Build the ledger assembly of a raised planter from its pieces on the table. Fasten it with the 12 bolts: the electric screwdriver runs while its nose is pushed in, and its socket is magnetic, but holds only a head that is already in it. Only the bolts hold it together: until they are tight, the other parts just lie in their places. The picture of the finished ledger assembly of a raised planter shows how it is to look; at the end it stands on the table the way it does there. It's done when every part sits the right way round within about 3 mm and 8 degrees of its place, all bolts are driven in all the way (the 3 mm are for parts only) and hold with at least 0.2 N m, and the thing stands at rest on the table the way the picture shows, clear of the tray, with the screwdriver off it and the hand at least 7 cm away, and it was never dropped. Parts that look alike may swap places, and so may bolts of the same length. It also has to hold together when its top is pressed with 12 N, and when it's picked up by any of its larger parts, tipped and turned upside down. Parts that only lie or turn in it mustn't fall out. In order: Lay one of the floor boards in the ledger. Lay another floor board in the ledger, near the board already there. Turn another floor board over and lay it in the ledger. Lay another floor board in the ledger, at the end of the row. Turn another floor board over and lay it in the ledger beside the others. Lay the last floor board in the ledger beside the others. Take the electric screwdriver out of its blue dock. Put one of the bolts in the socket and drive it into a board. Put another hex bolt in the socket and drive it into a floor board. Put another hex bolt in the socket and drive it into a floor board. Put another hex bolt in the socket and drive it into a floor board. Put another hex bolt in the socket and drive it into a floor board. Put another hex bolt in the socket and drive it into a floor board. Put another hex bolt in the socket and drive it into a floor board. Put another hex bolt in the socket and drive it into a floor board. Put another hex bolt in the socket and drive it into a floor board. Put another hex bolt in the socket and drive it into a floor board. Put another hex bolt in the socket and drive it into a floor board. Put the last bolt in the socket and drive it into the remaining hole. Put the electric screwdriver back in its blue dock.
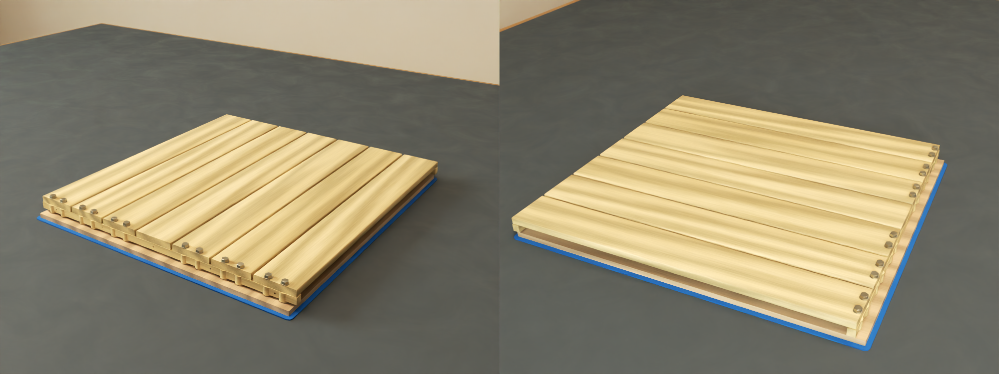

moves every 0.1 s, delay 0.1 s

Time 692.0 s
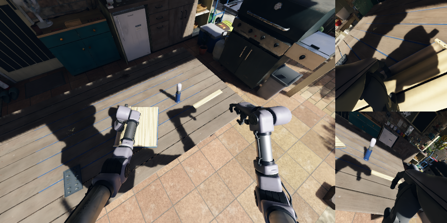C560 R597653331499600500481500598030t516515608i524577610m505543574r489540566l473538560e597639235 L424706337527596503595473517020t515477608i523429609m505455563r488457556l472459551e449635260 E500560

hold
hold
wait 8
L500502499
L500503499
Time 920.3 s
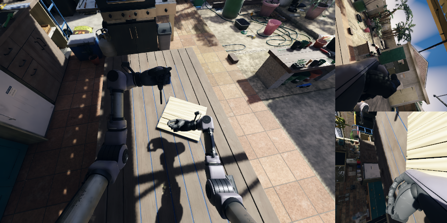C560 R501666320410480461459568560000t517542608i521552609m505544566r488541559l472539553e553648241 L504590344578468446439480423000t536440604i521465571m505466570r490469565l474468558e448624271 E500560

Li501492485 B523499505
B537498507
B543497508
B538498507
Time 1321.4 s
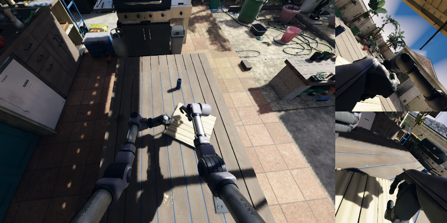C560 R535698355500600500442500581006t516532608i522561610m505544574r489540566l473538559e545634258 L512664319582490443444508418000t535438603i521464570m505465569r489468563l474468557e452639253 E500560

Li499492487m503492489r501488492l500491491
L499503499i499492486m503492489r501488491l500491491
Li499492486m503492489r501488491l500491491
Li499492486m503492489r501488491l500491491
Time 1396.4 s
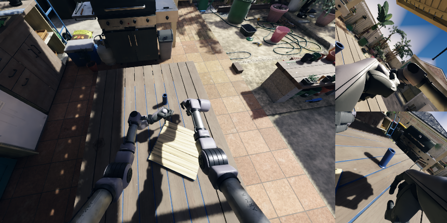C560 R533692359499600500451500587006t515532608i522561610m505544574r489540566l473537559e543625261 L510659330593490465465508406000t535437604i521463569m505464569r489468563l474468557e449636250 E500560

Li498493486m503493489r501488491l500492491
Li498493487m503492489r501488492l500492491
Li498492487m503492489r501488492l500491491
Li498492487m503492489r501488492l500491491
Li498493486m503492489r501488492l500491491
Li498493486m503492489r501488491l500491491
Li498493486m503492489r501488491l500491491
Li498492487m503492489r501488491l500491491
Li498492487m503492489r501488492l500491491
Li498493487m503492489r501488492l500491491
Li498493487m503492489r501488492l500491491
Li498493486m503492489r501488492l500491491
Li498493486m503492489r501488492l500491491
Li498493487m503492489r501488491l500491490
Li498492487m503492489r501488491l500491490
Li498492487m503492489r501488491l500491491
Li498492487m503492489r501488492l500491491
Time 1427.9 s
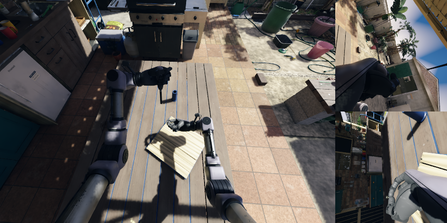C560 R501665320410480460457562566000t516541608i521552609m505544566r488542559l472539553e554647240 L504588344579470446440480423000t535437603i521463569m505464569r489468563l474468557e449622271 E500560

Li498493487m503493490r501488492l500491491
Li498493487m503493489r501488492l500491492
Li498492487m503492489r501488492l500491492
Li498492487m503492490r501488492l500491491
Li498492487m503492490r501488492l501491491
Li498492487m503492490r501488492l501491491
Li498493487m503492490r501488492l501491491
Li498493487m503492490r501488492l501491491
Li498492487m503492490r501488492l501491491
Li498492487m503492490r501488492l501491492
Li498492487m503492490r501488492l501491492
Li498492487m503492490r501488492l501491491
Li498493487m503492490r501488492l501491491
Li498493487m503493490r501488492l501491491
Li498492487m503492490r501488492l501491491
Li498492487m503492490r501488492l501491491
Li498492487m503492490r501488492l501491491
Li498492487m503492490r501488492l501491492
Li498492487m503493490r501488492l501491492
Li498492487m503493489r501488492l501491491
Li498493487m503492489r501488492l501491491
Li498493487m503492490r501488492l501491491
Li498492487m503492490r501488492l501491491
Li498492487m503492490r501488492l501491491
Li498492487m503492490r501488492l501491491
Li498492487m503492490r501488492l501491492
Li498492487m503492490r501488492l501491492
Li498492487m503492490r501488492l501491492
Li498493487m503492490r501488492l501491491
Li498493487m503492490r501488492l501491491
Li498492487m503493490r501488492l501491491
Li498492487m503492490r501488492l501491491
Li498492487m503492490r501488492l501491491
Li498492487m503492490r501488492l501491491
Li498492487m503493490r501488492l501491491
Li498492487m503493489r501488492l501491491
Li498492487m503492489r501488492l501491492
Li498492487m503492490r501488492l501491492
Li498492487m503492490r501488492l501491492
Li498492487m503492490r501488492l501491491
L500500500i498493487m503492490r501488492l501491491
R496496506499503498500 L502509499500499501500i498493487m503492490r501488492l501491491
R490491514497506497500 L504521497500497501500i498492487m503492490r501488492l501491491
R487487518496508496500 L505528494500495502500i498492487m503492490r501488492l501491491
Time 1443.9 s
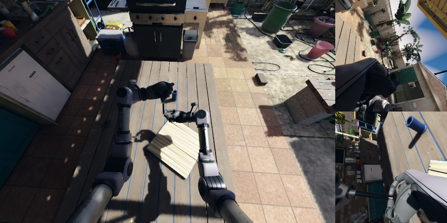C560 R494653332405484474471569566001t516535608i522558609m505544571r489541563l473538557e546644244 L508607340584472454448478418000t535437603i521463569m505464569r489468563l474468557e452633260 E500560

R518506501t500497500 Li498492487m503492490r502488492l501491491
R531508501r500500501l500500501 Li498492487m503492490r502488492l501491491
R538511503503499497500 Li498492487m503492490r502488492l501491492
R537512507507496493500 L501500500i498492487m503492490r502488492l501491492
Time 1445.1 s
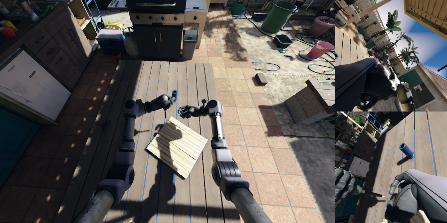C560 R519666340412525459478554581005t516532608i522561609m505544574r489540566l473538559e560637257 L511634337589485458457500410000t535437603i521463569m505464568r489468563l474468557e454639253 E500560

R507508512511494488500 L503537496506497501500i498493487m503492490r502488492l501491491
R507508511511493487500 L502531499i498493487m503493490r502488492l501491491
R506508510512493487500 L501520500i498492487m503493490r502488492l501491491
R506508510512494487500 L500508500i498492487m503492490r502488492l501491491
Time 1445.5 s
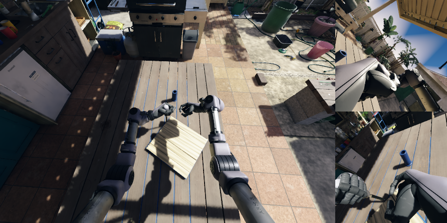C560 R523672345426551457478542588005t516532608i522561609m505544574r489540566l473538559e557631263 L513652335591489461461508408000t535437603i521463569m505464568r489468563l474468557e453638254 E500560

R507509509511494488500 Li498492487m503492490r502488492l501491491
R507509509511493487500 Li498492487m503492490r502488492l501491492
R507509510511493487500 Li498492487m503493490r502488492l501491492
R506509510512493488500 Li498493487m503493490r502488492l501491492
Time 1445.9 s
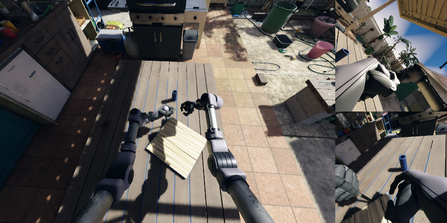C560 R526676349439569460476532592005t516532608i522561609m505544574r489540566l473538559e554630265 L513653335591489461461508408000t535437603i521463569m505464568r489468563l474468557e453638254 E500560

R507510509512493488500 Li498493487m503493490r502488492l501491491
R508510509512494487500 Li498492487m503492490r502488492l501491491
R507510509511494487500 L500500501i498492487m503492490r502488492l501491491
R506510509511493488500 Li498492487m503492490r502488492l501491492
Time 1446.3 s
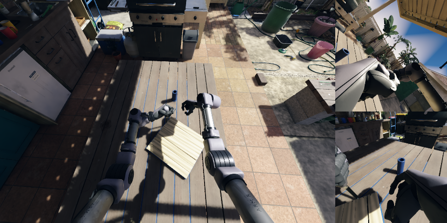C560 R530681354460587470471519594005t516532608i522561609m505544574r489540566l473538559e551629266 L513653335591489461461507408000t535437603i521463569m505464568r489468563l474468557e453638254 E500560

R506509509512493488500 Li498492487m503493490r502488492l501491492
R507509509512494488500 Li498492487m503493490r502488492l501491492
R506510508511494487500 Li498493487m503493490r502488492l501491491
R506510508511493487500 Li498493487m503492490r502488492l501491491
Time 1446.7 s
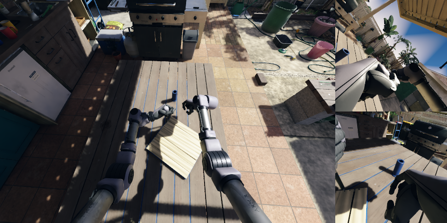C560 R534686358476595481464509593005t516532608i522561609m505544574r489540566l473538559e549629265 L513653335591489461461507408000t535437603i521463569m505464569r489468563l474468557e453638254 E500560

R506510508511493488500 Li498492487m503492490r502488492l501491491
R506511508511494488500 Li498492487m503492490r502488492l501491491
R504509506508496491500 Li498492487m503493490r502488492l501491492
R501504503504498496500 Li498492487m503493490r502488492l501491492
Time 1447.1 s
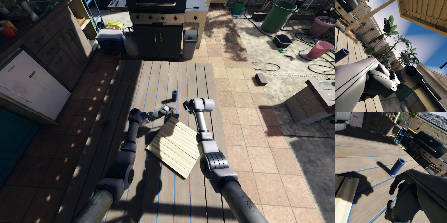C560 R537690362496600496456501590005t516532608i522561609m505544574r489540566l473538559e546630264 L513653335591489461461507408000t535437603i521463569m505464568r489468563l474468557e453638254 E500560

Li498492487m503493489r502488492l501491492
Li498492487m503492489r502488492l501491491
Li498492487m503492490r502488492l501491491
Li498492487m503492490r502488492l501491491
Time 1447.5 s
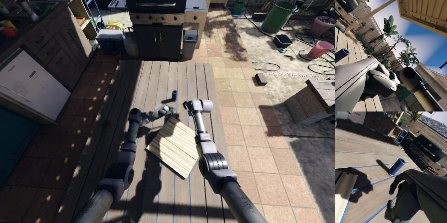C560 R537691363500600500455500589005t516532608i522561609m505544574r489540566l473538559e546630263 L513653335591489461461507408000t535437603i521463569m505464568r489468563l474468557e453638254 E500560

Li498492487m503492490r502488492l501491492
Li498492487m503492490r502488492l501491492
Li498492487m503492490r502488492l501491492
Li498492487m503492490r502488492l501491491
Li498492487m503492490r502488492l501491491
Li498492487m503492490r502488492l501491491
Li498492487m503492490r502488492l501491492
Li498492487m503492490r502488492l501491492
Li498492487m503492490r502488492l501491492
Li498492487m503493490r502488492l501491491
Li498493487m503493490r502488492l501491491
Li498492487m503492490r502488492l501491491
Li498492487m503492490r502488492l501491492
Li498492487m503492490r502488492l501491492
Li498492487m503493490r502488492l501491492
Li498492487m503493490r502488492l501491491
Li498492487m503493490r502488492l501491491
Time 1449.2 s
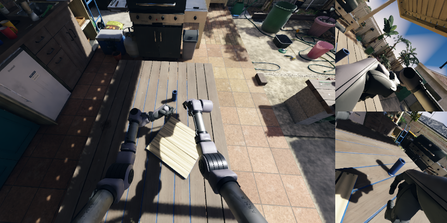C560 R537691363499600500455500589005t516532608i522561609m505544574r489540566l473538559e546630263 L513653335591489461461507408000t535437603i521463569m505464568r489468563l474468557e453638254 E500560

Li498492487m503492490r502488492l501491491
Li498492487m503492490r502488492l501491492
Li498492487m503492490r502488492l501491492
Li498492487m503493490r502488492l501491492
Li498492487m503493490r502488492l501491491
Li498492487m503493490r502488492l501491491
Li498492487m503492490r502488492l501491491
Li498492487m503492490r502488492l501491492
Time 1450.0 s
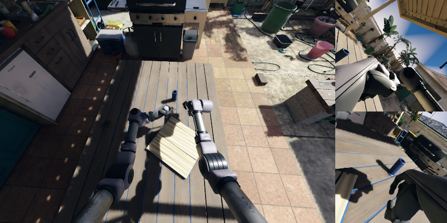C560 R537691363499600500455500589005t516532608i522561609m505544574r489540566l473538559e546630263 L513653335591489461461507408000t535437603i521463569m505464568r489468563l474468557e453638254 E500560

Li498492487m503492490r502488492l501491492
Li498492487m503493490r502488492l501491492
Li498492487m503493490r502488492l501491491
Li498492487m503493490r502488492l501491491
Li498492487m503492490r502488492l501491491
Li498492487m503492490r502488492l501491492
Li498492487m503492490r502488492l501491492
Li498492487m503493490r502488492l501491492
L499501500i498492487m503493490r502488492l501491491
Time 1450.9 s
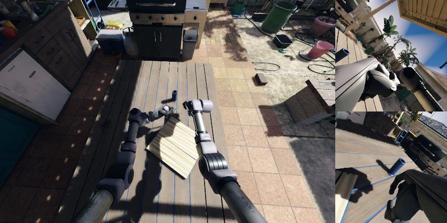C560 R537691363499600500455500589005t516532608i522561609m505544574r489540566l473538559e546630263 L513653335591489461461507408000t535437603i521463569m505464568r489468563l474468557e453638254 E500560

L498503501i498492487m503493490r502488492l501491491
L497504501i498492487m503492490r502488492l501491491
L497504501i498492487m503492490r502488492l501491492
L498503501i498492487m503492490r502488492l501491492
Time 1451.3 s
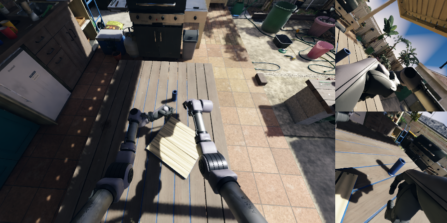C560 R537691363499600500455500589005t516532608i522561609m505544574r489540566l473538559e546630263 L512654335591489461461507408000t535437603i521463569m505464568r489468563l474468557e452638255 E500560

Li498492487m503493490r502488492l501491492
Li498492487m503493489r502488492l501491491
Li498492487m503493489r502488492l501491491
Li498492487m503492490r502488492l501491491
Li498492487m503492490r502488492l501491492
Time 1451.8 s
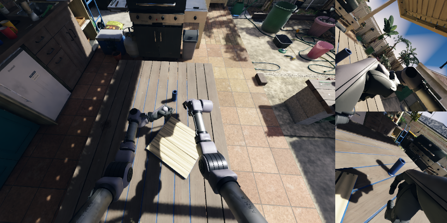C560 R537691363499600500455500589005t516532608i522561609m505544574r489540566l473538559e546630263 L512655335591489461461507408000t535437603i521463569m505464568r489468563l474468557e452637255 E500560

Li498492487m503492490r502488492l501491492
Li498492487m503492490r502488492l501491492
Li498492487m503492490r502488492l501491491
Li498492487m503492490r502488492l501491491
Li498492487m503492490r501488492l501491491
Li498492487m503492490r501488492l501491492
Li498492487m503492490r501488492l501491492
Li498492487m503492490r501488492l501491492
Li498492487m503492490r501488492l501491491
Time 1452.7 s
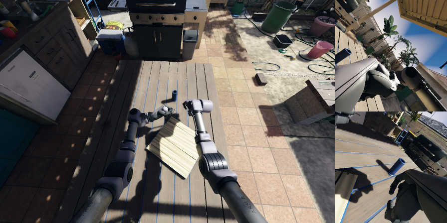C560 R537691363499600500455500589005t516532608i522561609m505544574r489540566l473538559e546630263 L512655335591489461461507408000t535437603i521463569m505464568r489468563l474468557e452637255 E500560

Li498492487m503492490r501488492l501491491
Li498492487m503492490r501488492l501491491
Li498492487m503492490r501488492l501491492
L501500501i498492487m503492490r501488492l501491492
Li498492487m503492490r501488492l501491492
Li498492487m503492490r501488492l501491492
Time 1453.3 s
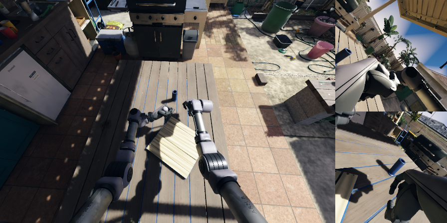C560 R537691363499600500455500589005t516532608i522561609m505544574r489540566l473538559e546630263 L512655335591489461461507408000t535437603i521463569m505464568r489468563l474468557e452637256 E500560

Li498492487m503492490r501488492l501491491
Li498493487m503493490r501488492l501491491
Li498492487m503493490r501488492l501491491
Li498492487m503492490r501488492l501491492
Li498492487m503492490r501488492l501491492
Li498492487m503492490r501488492l501491492
Li498492487m503493490r501488492l501491491
Li498492487m503493490r501488492l501491491
Li498492487m503493490r501488492l501491491
Li498492487m503492490r501488492l501491492
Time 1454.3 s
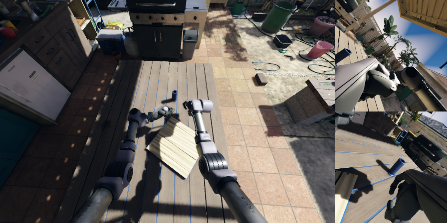C560 R537691363499600500455500589005t516532608i522561609m505544574r489540566l473538559e546630263 L512655335591489461461507408000t535437603i521463569m505464569r489468563l474468557e452637256 E500560

Li498492487m503492490r501488492l501491492
Li498492487m503492490r501488492l501491492
Li498492487m503493490r501488492l501491491
Li498492487m503493490r501488492l501491491
Li498492487m503493490r501488492l501491491
Li498492487m503492490r501488492l501491492
L500500499i498492487m503492490r501488492l501491492
Li498492487m503493490r501488492l501491492
Li498492487m503493489r501488492l501491491
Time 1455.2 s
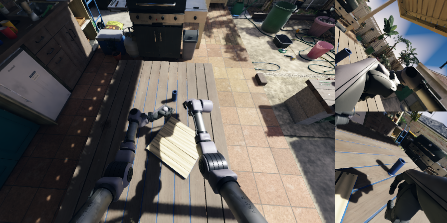C560 R537691363499600500455500589005t516532608i522561609m505544574r489540566l473538559e546630263 L512656335591489461461507408000t535437603i521463569m505464569r489468563l474468557e452637255 E500560

Li498492487m503493489r501488492l501491491
Li498492487m503492490r501488492l501491491
Li498492487m503492490r501488492l501491492
Li498492487m503492490r501488492l501491492
Li498492487m503492490r501488492l501491492
Li498492487m503492490r501488492l501491492
Li498492487m503492490r501488492l501491491
Li498492487m503492490r501488492l501491491
Li498492487m503492490r501488492l501491491
Li498492487m503492490r501488492l501491492
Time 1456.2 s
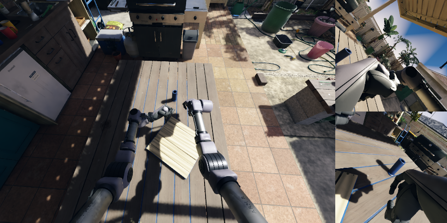C560 R537691363499600500455500589005t516532608i522561609m505544574r489540566l473538559e546630263 L512656335591489461461507408000t535437603i521463569m505464568r489468563l474468557e452637255 E500560

Li498492487m503492490r501488492l501491492
Li498492487m503492490r501488492l501491492
Li498492487m503492490r501488492l501491492
Li498492487m503493490r501488492l501491491
Li498492487m503493490r501488492l501491491
Li498492487m503492490r501488492l501491491
R500502500 L500502500i498492487m503492490r501488492l501491492
R500505500e501506500 L500505500i498492487m503492490r501488492l501491492e500505501
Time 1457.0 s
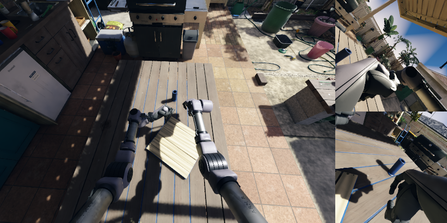C560 R537691363499600500455500589005t516532608i522561609m505544574r489540566l473538559e546630263 L512656335591489461461507408000t535437603i521463569m505464568r489468563l474468557e452637255 E500560

R501507500e501509500 L500506500i498492487m503493490r501488492l501491492e500508500
R501507500e500509500 L500507500i498492487m503493490r501488492l501491491e500509500
R500506500 L500505500i498492487m503493490r501488492l501491491e500507500
L500503501i498492487m503492490r501488492l501491491
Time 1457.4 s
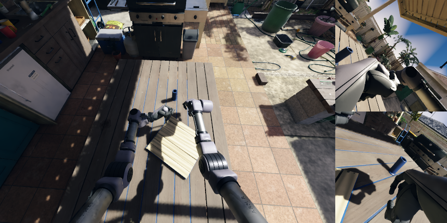C560 R538692363499600500455500589005t516532608i522561609m505544574r489540566l473538559e546631263 L512656335591489461461508408000t535437603i521463569m505464569r489468563l474468557e452638255 E500560

R500498500 L500499499i498492487m503492490r501488492l501491492
Li498493487m503492490r501488492l501491492
L500500500i498492487m503493490r501488492l501491492
Li498492487m503493490r501488492l501491491
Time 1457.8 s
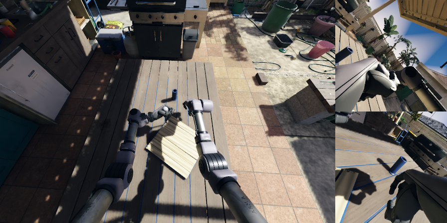C560 R537685366499600500456500590005t516532608i522561609m505544574r489540566l473538559e544624266 L511649338591490459460508409000t535437603i521463569m505464569r489468563l474468557e451631259 E500560

Li498492487m503493489r501488492l501491491
Li498493487m503492489r501488492l501491491
Li498493487m503492490r501488492l501491492
Li498492487m503492490r501488492l501491492
Li498492487m503492490r501488492l501491492
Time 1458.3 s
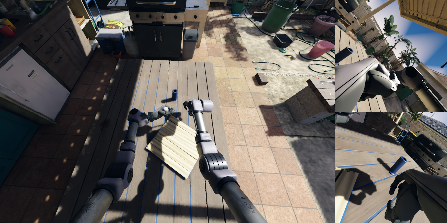C560 R537685366499600500456500590005t516532608i522561609m505544574r489540566l473538559e544624266 L511649338591490460460507409000t535437603i521463569m505464568r489468563l474468557e451632258 E500560

Li498492487m503492490r501488492l501491492
Li498493487m503492490r501488492l501491491
Li498493487m503493490r501488492l501491491
Li498492487m503493490r501488492l501491491
L500500500i498492487m503492490r501488492l501491492
Li498492487m503492490r501488492l501491492
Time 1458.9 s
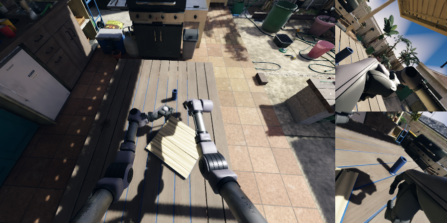C560 R537685366499600500456500590005t516532608i522561609m505544574r489540566l473538559e544624266 L511649338591490460460507409000t535437603i521463569m505464568r489468563l474468557e451632258 E500560

L500500501i498492487m503492490r501488492l501491492
L500499501i498493487m503493490r501488492l501491491
L500499501i498493487m503493490r501488492l501491491
L501499501i498492487m503493490r501488492l501491491
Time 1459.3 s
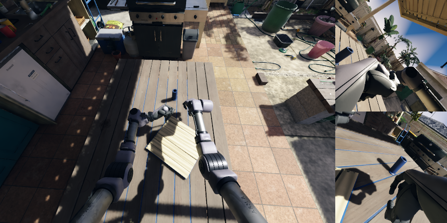C560 R537685366499600500456500590005t516532608i522561609m505544574r489540566l473538559e544624266 L511649338591490460460507409000t535437603i521463569m505464569r489468563l474468557e451631259 E500560

L501499502i498492487m503492490r501488492l501491492
L501499502i498492487m503492490r501488492l501491492
Li498492487m503493490r501488492l501491492
L501500499i498492487m503493490r501488492l501491492
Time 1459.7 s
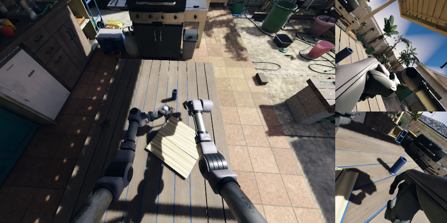C560 R537685366500600500456500590005t516532608i522561609m505544574r489540566l473538559e544624266 L512649339591489460460507409000t535437603i521463569m505464569r489468563l474468557e451631260 E500560

L501501499i498492487m503493489r501488492l501491491
L500501499i498492487m503492489r501488492l501491491
L499501499i498492487m503492490r501488492l501491491
L498501500i498492487m503492490r501488492l501491492
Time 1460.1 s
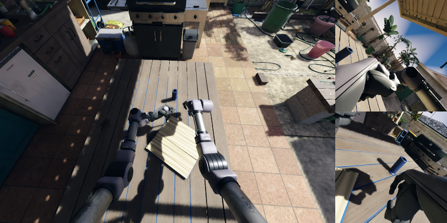C560 R537685366499600500456500590005t516532608i522561609m505544574r489540566l473538559e544624266 L512649338591489459460507409000t535437603i521463569m505464568r489468563l474468557e451631260 E500560

Li498492487m503492490r501488492l501491492
L499500501i498492487m503492490r501488492l501491492
L499500501i498492487m503492490r501488492l501491491
Li498492487m503493490r501488492l501491491
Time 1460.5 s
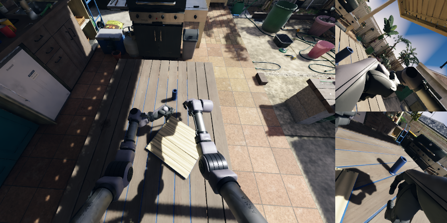C560 R537685366499600500456500590005t516532608i522561609m505544574r489540566l473538559e544624266 L511649338591489459460508409000t535437603i521463569m505464568r489468563l474467557e451631260 E500560

L499500502i498492487m503493490r501488492l501491491
L498500502i498492487m503492490r501488492l501491491
Li498492487m503492490r501488492l501491491
Li498492487m503492490r501488492l501491491
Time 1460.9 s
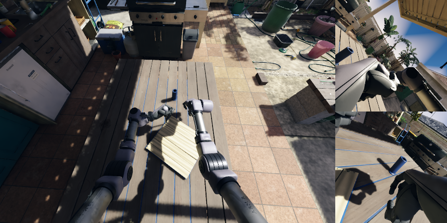C560 R537685366500600500456500590005t516532608i522561609m505544574r489540566l473538559e544624266 L511649339591489460460507409000t535437603i521463569m505464568r489468563l474468557e450630260 E500560

Li498492487m503493490r501488492l501491491
Li498492487m503493490r501488492l501491491
Li498492487m503493490r501488492l501491491
Li498492487m503492490r501488492l501491491
Li498492487m503492490r501488492l501491491
Li498492487m503492490r501488492l501491492
Li498492487m503493490r501488492l501491492
Li498492487m503493490r501488492l501491491
Li498492487m503493489r501488492l501491491
Li498492487m503492489r501488492l501491491
L500501500i498492487m503492490r501488492l501491491
L501502499i498492487m503492490r501488492l501491491
L502502499i498492487m503492490r501488492l501491491
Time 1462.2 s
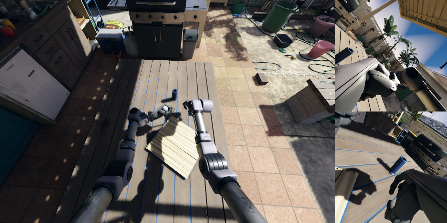C560 R537685366500600500456500590005t516532608i522561609m505544574r489540566l473538559e544624266 L511649339591489460460507409000t535437603i521463569m505464568r489468563l474468557e450630260 E500560

L501503498i498492487m503492490r501488492l501491491
L501504498i498492487m503492490r501488492l501491492
L500504498i498492487m503492490r501488492l501491492
L500504498i498492487m503493490r501488492l501491492
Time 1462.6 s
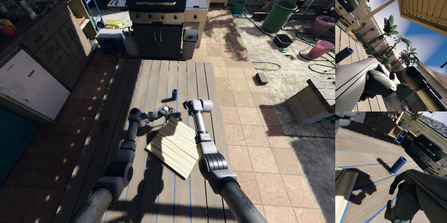C560 R537685366499600500456500590005t516532608i522561609m505544574r489540566l473538559e544624266 L512650339591490460460508409000t535437603i521463569m505464568r489468563l474468557e451630260 E500560

L500504498i498492487m503493490r501488492l501491491
L500504498i498493487m503493490r501488492l501491491
Li498493487m503492490r501488492l501491491
Li498492487m503492490r501488492l501491491
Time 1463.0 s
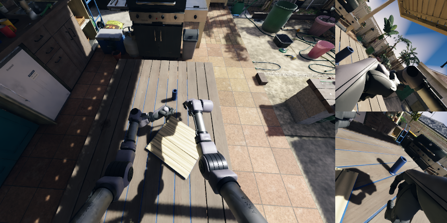C560 R537685366500600500456500590005t516532608i522561609m505544574r489540566l473538559e544624266 L512650338591490460460508409000t535437603i521463569m505464569r489468563l474468557e451631260 E500560

Li498492487m503492490r501488492l501491491
Li498492487m503493490r501488492l501491491
Li498492487m503493490r502488492l501491492
Li498492487m503493490r502488492l501491492
